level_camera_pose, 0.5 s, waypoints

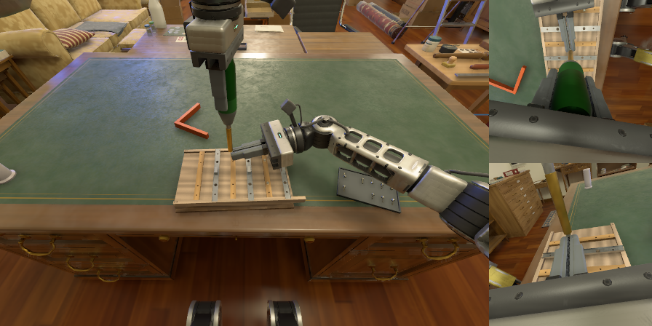R -20 351 323, -97 17 -17, -17 0 99, 2. L -35 199 322, 1 100 0, -20 0 -98, 38. Base. Head 0 50. Camera 455, 0 77 64, 100 0 0
R495588331403517483483500599002 L491550330501600500480500402038 B500500500 E500500

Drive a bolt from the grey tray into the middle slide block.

R495587331403517483483500599000 L491551330500600500479500402000
